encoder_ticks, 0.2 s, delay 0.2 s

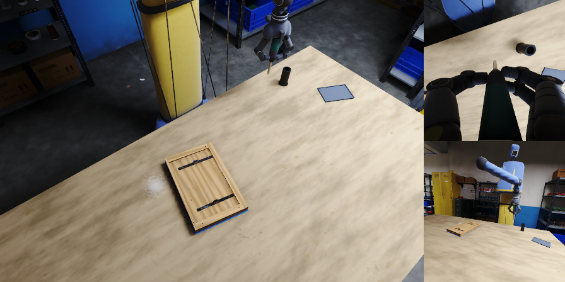R joints 83 7 -113 116 -70 -18 127, 481 115 207, 1 2 -100, 34 94 2, 21, tips 0 -22 157, 15 21 159, -15 21 159. Torso joints 947. Base. Camera 1114 -689 954, -47 36 -80, 61 80 1
2992,2123,758,3366,1253,1846,3494,21,0,-22,157,15,21,159,-15,21,159,947,0,0,2048

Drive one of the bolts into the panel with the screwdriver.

2993,2124,758,3368,1253,1846,3495,6,0,-7,150,15,10,155,-15,8,152,947,-1,-99,2049
